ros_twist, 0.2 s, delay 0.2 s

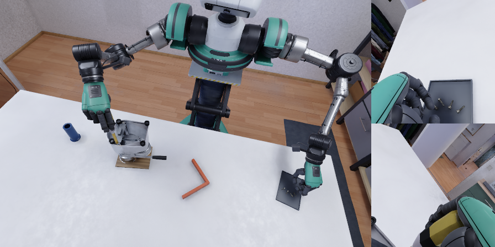R 591 -305 316, 16 4 -99, 86 49 16, 27, tips 15 24 124, 23 66 125, 7 65 125, -10 44 56, -22 42 51. L 518 431 33, 6 -18 -98, -95 -31 0, 2, tips 18 -35 106, 18 -60 108, 6 -43 74, -10 -40 66, -21 -39 60. Base. Camera 925 -1 851, -60 -9 -80, -22 97 5

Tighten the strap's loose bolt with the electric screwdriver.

right_twist: {linear: {x: 0.000, y: 0.000, z: 0.000}, angular: {x: 0.00, y: 0.00, z: 0.00}}
right_gripper: {position: 0.011}
right_thumb: {thumb_x: 0.000, thumb_y: 0.000, thumb_z: 0.000}
right_index: {index_x: 0.000, index_y: 0.000, index_z: 0.000}
right_middle: {middle_x: 0.000, middle_y: 0.000, middle_z: 0.000}
right_ring: {ring_x: 0.000, ring_y: 0.000, ring_z: 0.000}
right_little: {little_x: 0.000, little_y: 0.000, little_z: 0.000}
left_twist: {linear: {x: 0.000, y: 0.000, z: 0.000}, angular: {x: 0.00, y: 0.00, z: 0.00}}
left_gripper: {position: 0.002}
left_thumb: {thumb_x: 0.000, thumb_y: 0.000, thumb_z: 0.000}
left_index: {index_x: 0.000, index_y: 0.000, index_z: 0.000}
left_middle: {middle_x: 0.000, middle_y: 0.000, middle_z: 0.000}
left_ring: {ring_x: 0.000, ring_y: 0.000, ring_z: 0.000}
left_little: {little_x: 0.000, little_y: 0.000, little_z: 0.000}
cmd_vel: {linear: {x: 0.000, y: 0.000}, angular: {z: 0.00}}
